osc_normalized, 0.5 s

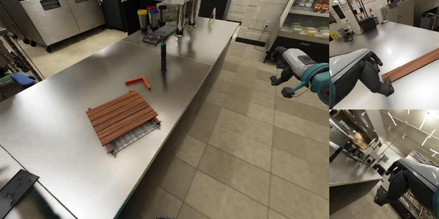R 589 -380 316, 64 0 -77, 77 -1 64, 30, tips 16 16 107, 16 78 108, 6 43 74. L 278 808 47, 22 36 -91, 85 -52 0, 30, tips 16 -16 107, 16 -78 107, 6 -43 74. Base. Head 0 48. Camera 151 0 591, 67 0 -74, 0 -100 0

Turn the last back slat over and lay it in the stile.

[0.000, 0.000, 0.000, 0.000, 0.000, 0.000, 0.38, 0.000, 0.000, 0.000, 0.000, 0.000, 0.000, 0.000, 0.000, 0.000, -0.012, 0.006, -0.109, 0.000, 0.000, 0.000, 0.38, 0.000, 0.000, 0.000, 0.000, 0.000, 0.000, 0.000, 0.000, 0.000, 0.000, 0.000, 0.000, 0.000, 0.000]
